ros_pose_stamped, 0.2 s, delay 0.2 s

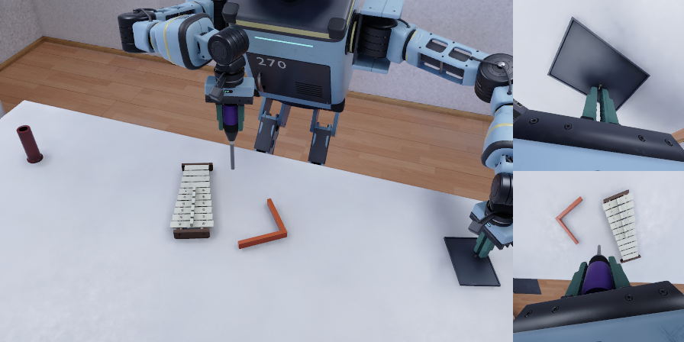R 494 -34 268, 5 1 -100, 26 -96 0, 37. L 472 622 25, 0 0 -100, -79 -61 0, 7. Base. Camera 1372 341 965, -70 -25 -67, -33 94 0
right_pose: {position: {x: 0.4936, y: -0.0340, z: 0.2677}, orientation: {x: -0.991, y: -0.133, z: -0.025, w: 0.001}}
right_gripper: {position: 0.0370}
left_pose: {position: {x: 0.4721, y: 0.6219, z: 0.0249}, orientation: {x: -0.898, y: 0.439, z: -0.002, w: 0.000}}
left_gripper: {position: 0.0075}
base: {forward: 0.0000, left: 0.0000, turn_left: 0.000}

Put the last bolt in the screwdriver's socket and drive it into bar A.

right_pose: {position: {x: 0.4934, y: -0.0339, z: 0.2688}, orientation: {x: -0.991, y: -0.133, z: -0.025, w: 0.001}}
right_gripper: {position: 0.0015}
left_pose: {position: {x: 0.4731, y: 0.6214, z: 0.0147}, orientation: {x: -0.897, y: 0.443, z: -0.002, w: 0.000}}
left_gripper: {position: 0.0081}
